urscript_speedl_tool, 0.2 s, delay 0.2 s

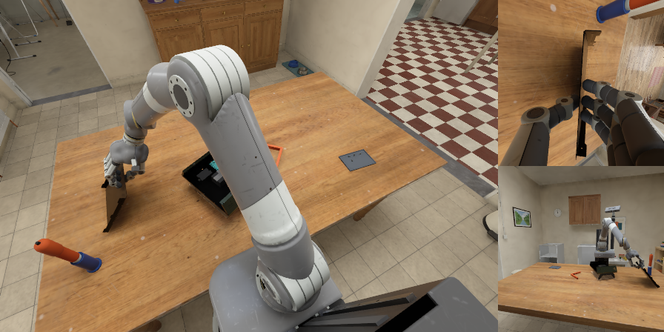R -464 618 433, -51 82 -24, -74 -57 -36, 0, tips 0 -12 175, 30 11 177, 0 10 177, -30 10 177. Base. Camera 775, 0 79 62, 100 0 0

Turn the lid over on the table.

speedl(in_tool([0.001, -0.124, 0.061, 0.08, -0.01, 0.00]), a=5)
rq_move(202)
set_thumb([0.000, -0.027, 0.002])
set_index([0.000, 0.006, 0.005])
set_middle([0.000, 0.011, 0.005])
set_ring([0.000, 0.002, 0.005])
set_base([0.000, 0.000, 0.00])
